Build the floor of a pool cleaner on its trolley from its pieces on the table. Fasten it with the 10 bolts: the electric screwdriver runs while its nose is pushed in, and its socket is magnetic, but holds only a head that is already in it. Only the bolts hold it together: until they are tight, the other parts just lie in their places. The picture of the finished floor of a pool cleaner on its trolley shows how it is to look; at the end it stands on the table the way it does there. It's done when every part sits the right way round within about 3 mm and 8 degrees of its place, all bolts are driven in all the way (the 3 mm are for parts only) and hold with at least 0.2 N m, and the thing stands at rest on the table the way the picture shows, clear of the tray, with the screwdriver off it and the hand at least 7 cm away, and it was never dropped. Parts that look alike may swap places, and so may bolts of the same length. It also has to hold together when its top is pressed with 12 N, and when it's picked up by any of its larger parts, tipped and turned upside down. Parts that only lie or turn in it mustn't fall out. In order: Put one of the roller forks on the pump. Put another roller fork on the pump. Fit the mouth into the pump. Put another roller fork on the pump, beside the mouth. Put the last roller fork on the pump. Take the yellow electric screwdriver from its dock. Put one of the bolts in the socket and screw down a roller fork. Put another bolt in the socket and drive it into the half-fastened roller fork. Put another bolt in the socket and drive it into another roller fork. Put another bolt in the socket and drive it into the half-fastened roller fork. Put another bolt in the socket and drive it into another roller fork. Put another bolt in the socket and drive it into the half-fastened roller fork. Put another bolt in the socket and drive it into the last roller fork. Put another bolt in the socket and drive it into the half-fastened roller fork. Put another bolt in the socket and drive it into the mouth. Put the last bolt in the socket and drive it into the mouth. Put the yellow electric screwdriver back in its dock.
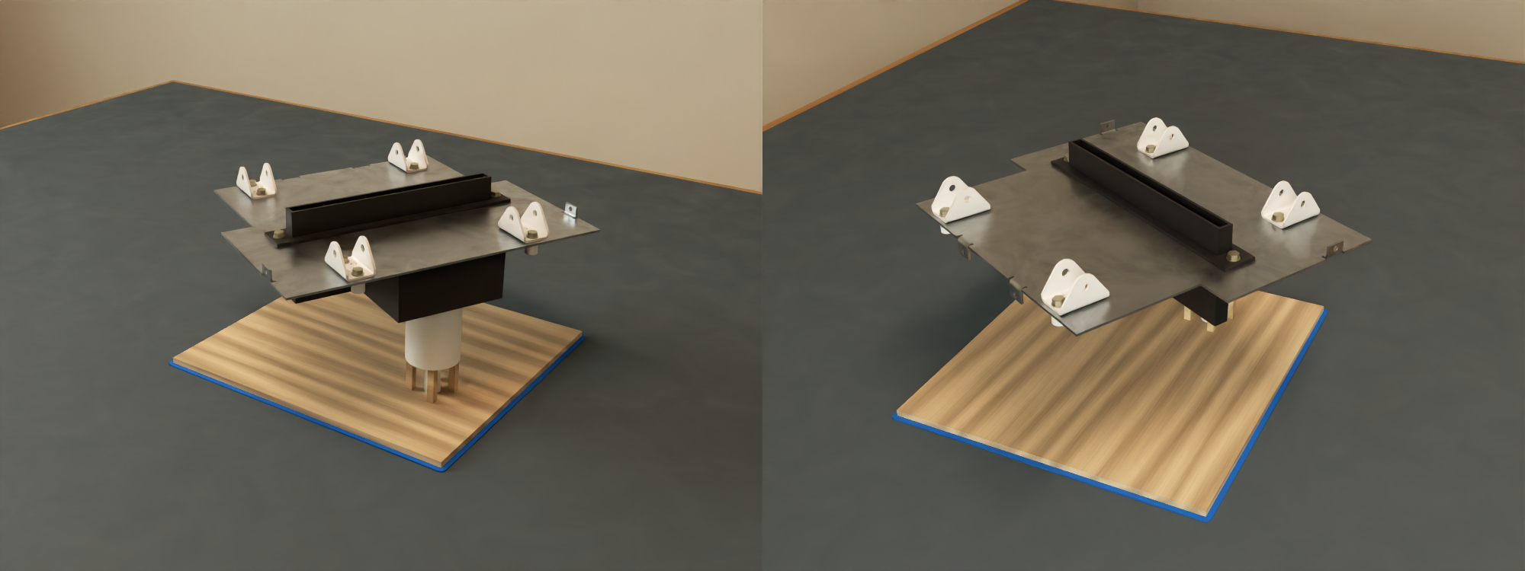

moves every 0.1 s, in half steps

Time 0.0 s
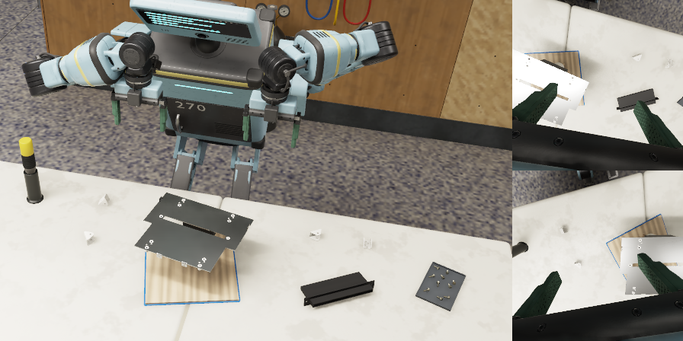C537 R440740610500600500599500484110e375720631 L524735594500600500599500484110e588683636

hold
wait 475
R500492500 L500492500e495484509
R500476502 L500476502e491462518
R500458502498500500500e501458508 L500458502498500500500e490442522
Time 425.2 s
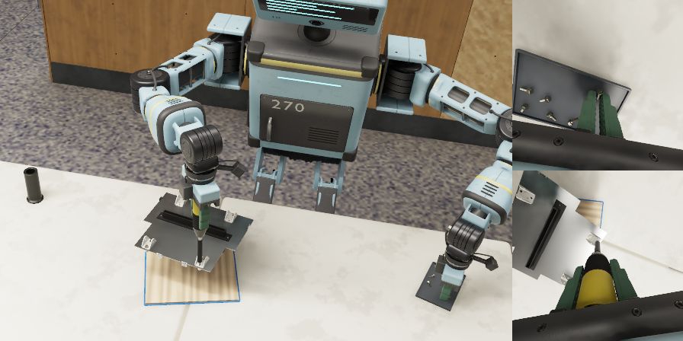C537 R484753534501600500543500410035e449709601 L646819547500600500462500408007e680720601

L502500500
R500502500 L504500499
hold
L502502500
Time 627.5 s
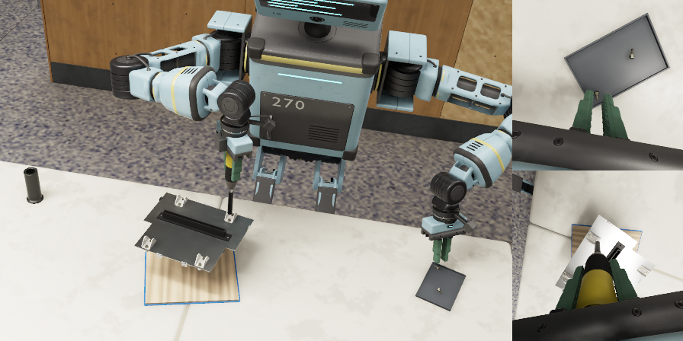C537 R501749576500600500543500410035e434706613 L647811573509597476406500466014e695719628

L500504500
L502512498
L503520495500498500500
L505526491
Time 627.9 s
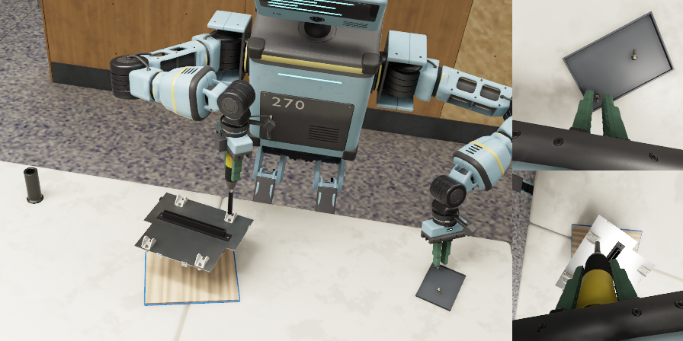C537 R501749576500600500543500410035e434706613 L647814572509597476406500465014e694720626

L505528491500498500500
L501522494500498500500
L501514496
L500508498
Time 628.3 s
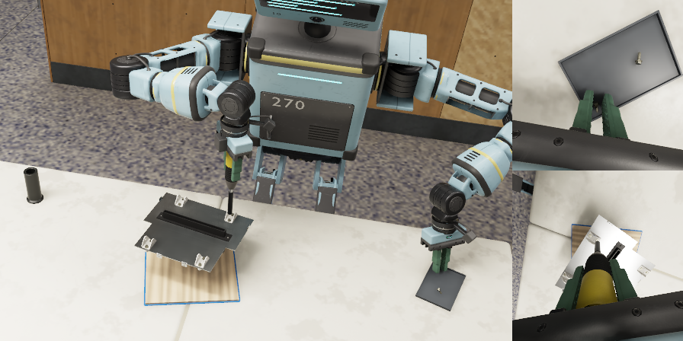C537 R501749576500600500543500410035e434706613 L648819571509597476407500464014e693721623

L500504500
hold
L500502500500500500494
hold
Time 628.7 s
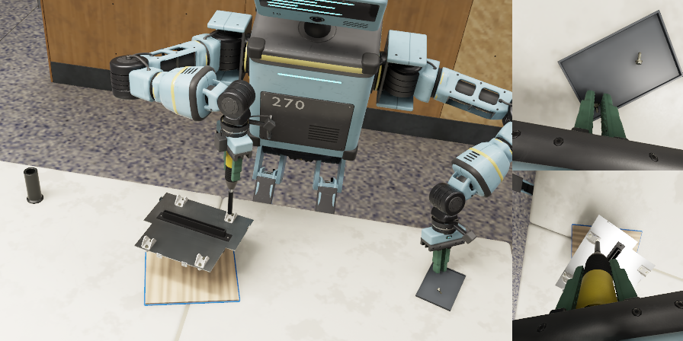C537 R501749576500600500543500410035e434706613 L648819571509597476407500464011e693721623

hold
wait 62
L502498500
L503494495
L509490480
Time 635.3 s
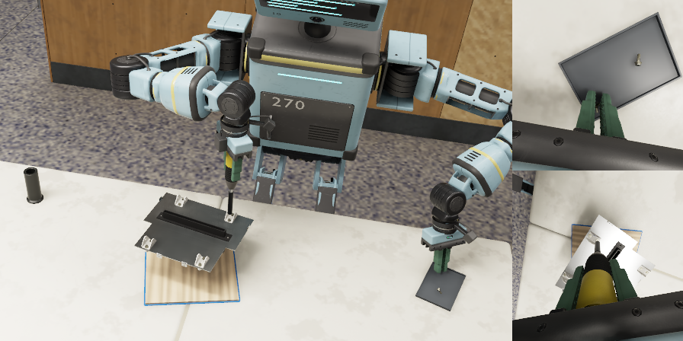C537 R501749576500600500543500410035e434706613 L648818570509597476406500465009e693721623

L514490465
L512498467
L510506476
L506508487
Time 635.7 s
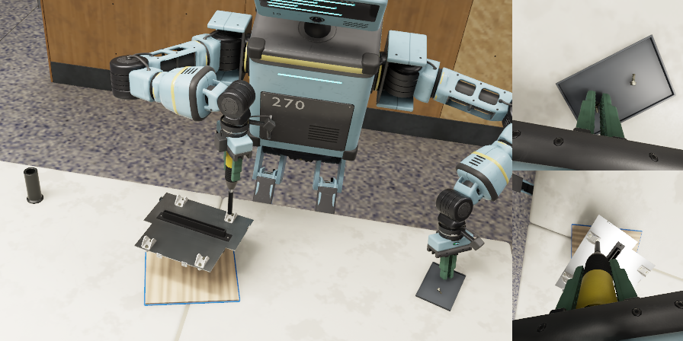C537 R501749576500600500543500410035e434706613 L651818564509597476407500464009e692721621

L501506496
hold
hold
hold
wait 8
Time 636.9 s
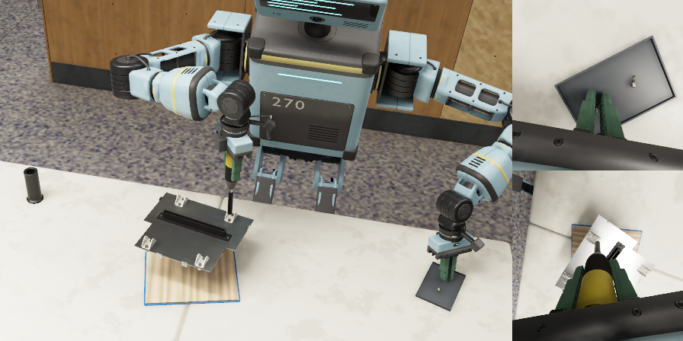C537 R501749576500600500543500410035e434706613 L651818564509597476407500464009e692722621

L500500500500500500506
hold
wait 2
L500498500
L500494500
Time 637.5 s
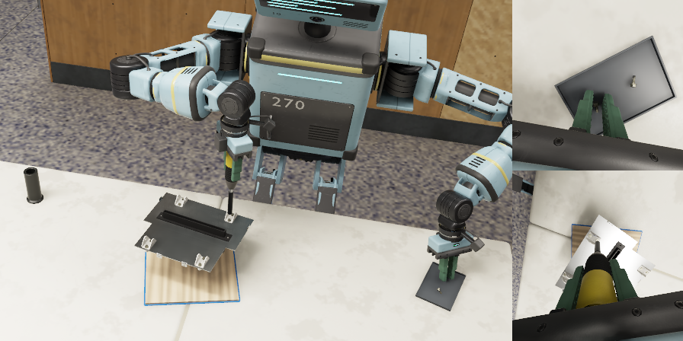C537 R501749576500600500543500410035e434706613 L651818564509597476407500464015e692722621

L500488502
L498480502502496502500
L499476504507488505496
L495480509514478510500
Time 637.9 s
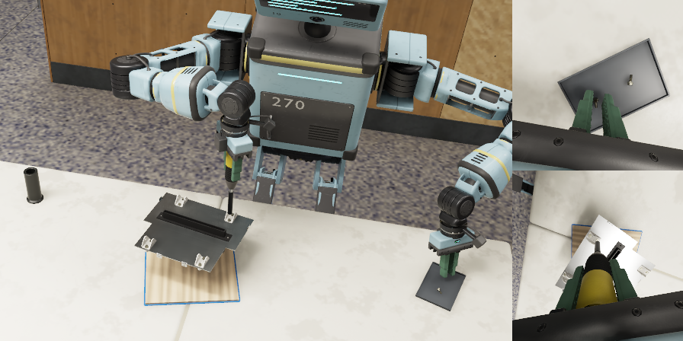C537 R501749576500600500543500410035e434706613 L651814564508597479408499461011e693720622

L490486514521470513497e496490491
L489492516523466514500
L490498514522466512500
L494502513518476509500
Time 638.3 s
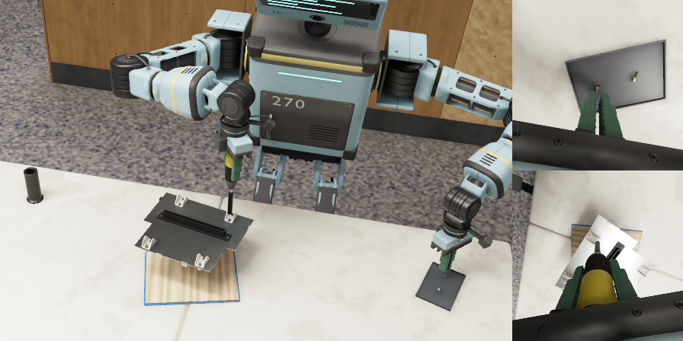C537 R501750576500600500543501410035e435706613 L649813567502600496420499440006e692719620

L495500507509486505500
L499500504504494501500
hold
hold
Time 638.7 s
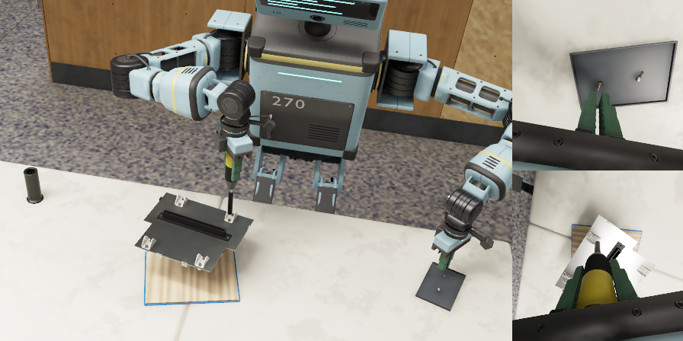C537 R501749576500600500543500410035e435706613 L648813568500600500424500435006e691719619

hold
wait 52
L500506500
L500516500
L500526502
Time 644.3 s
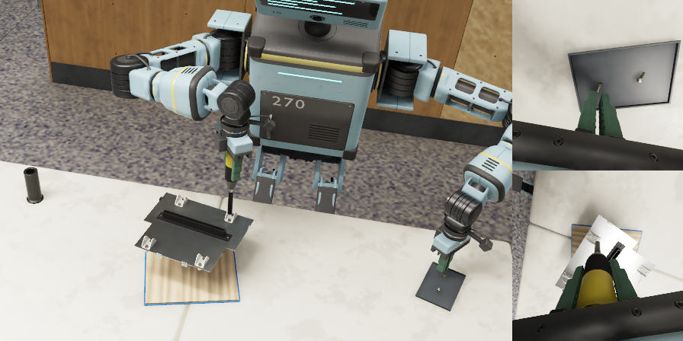C537 R501749576500600500543500410035e435706613 L648815568500600500424500435006e691720619

L500528500500498500500
L500522498
L500514500
L500508500
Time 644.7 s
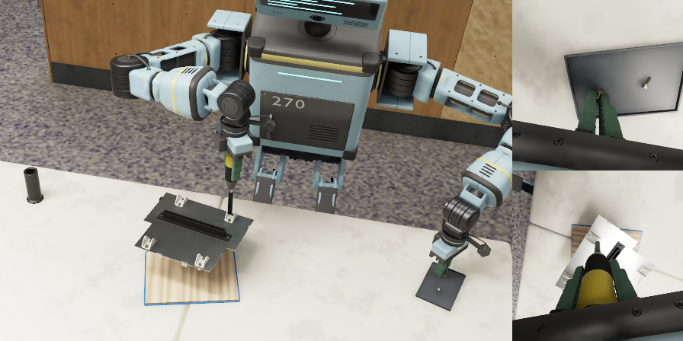C537 R501749576500600500543500410035e435706613 L648819568500600500425500434006e690721617

L502502498
L504500497
L503500495
hold
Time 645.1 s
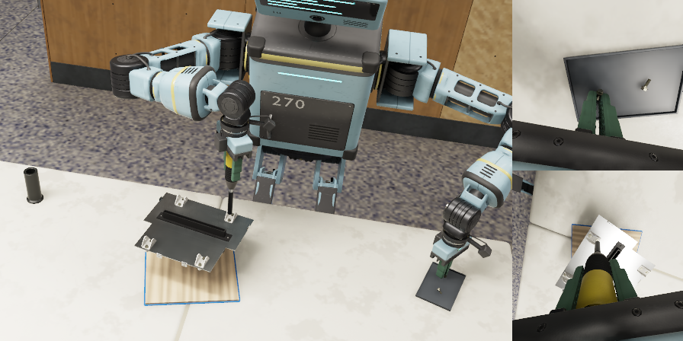C537 R501749576500600500543500410035e435706613 L649819568500600500425500434006e690721617

hold
L500500500500500500494
hold
hold
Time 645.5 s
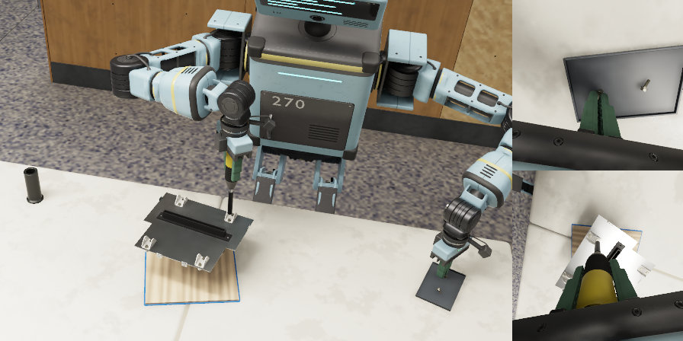C537 R501749576500600500543500410035e435706613 L649819567500600500425500434003e690721617

hold
hold
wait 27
R506492499 L500496500
R514482498 L498490500500502500500
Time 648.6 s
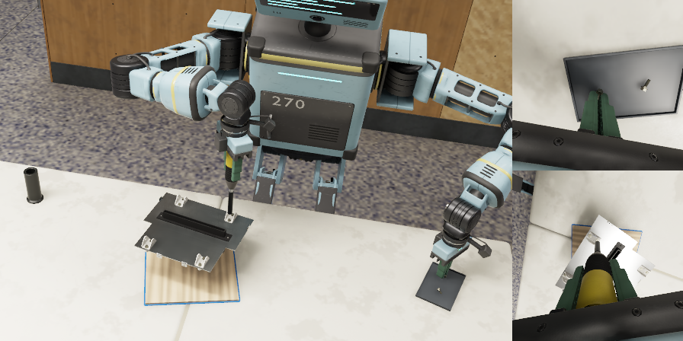C537 R501749576500600500543500410035e435705613 L649819568500600500425500434003e690721617

R530470495 L486484500501510506500
R547464492 L471478499500518512500
R565466488 L447476501501530518500e499490492
R579474486 L424478505501544526500
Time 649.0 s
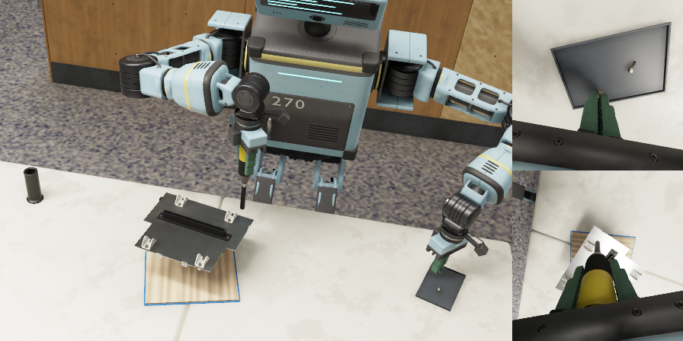C537 R511742574500600500543500410035e443702607 L642815568492600501417494445003e690720616

R585488487 L407478504497552531500
R585498487 L399476502494556536500
R575514489e562496471 L395478504492558538500
R565520488 L395476502489558539500
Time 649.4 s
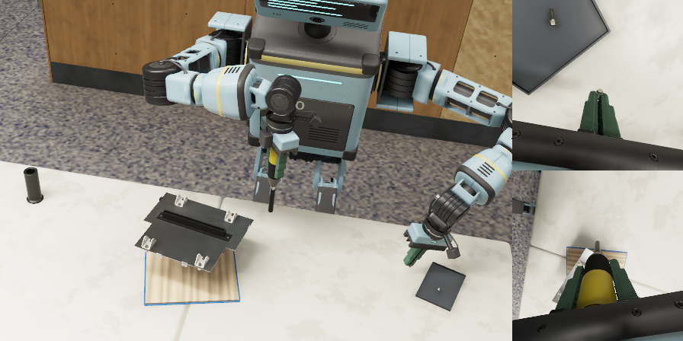C537 R529742571499600501543501410035e458700598 L621810568469595506406470484003e687721611

R547518492 L397474502483556540500
R528516497 L397474502481552540500
R512506500 L399472504478550538500e478514469
L401474505476546537500
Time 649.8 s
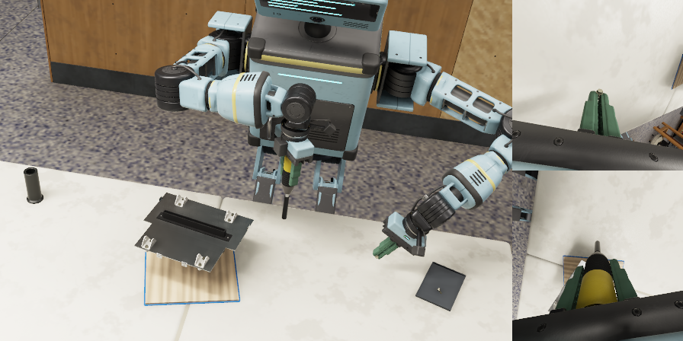C537 R536746570500600500543501410035e464702596 L598804569446583511421445526003e683724605

R500498500 L401472505472544539500
L401470503469544542500
L401472501465542543500
L400474499461540543500
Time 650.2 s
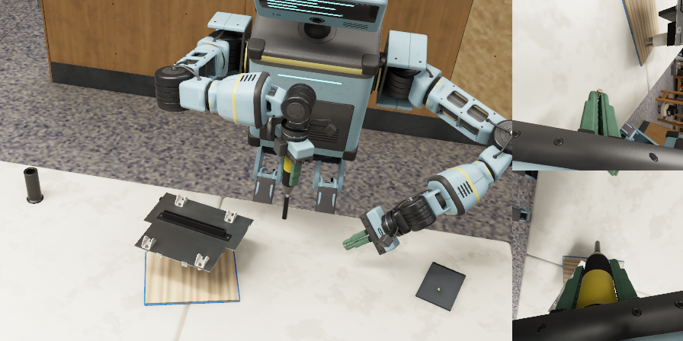C537 R536746570500600500543500410035e464702595 L576798570427567515454436561003e677731599

L400474499459536544500
L399474502457532544500
L401472501455530545500e453562486
L401468503453526545500
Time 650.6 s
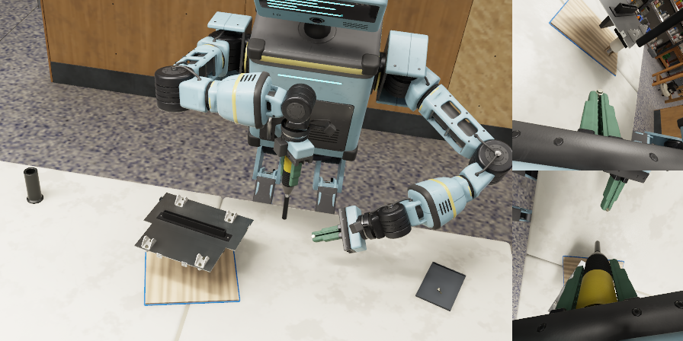C537 R536746570500600500543500410035e464702595 L554792570413545517492451587003e667744595

L411470504457522542500
L426476505462516535500
L448482503472510525500
L468490502482506515500
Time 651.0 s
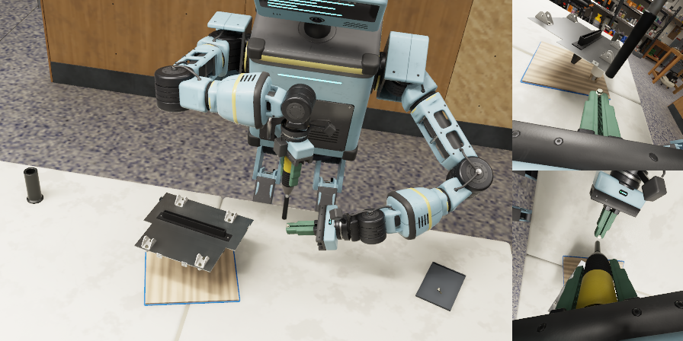C537 R536746570500600500543500410035e464702596 L538786570405527519513478597003e657757595

L486496500491502508500
L496498501
hold
hold
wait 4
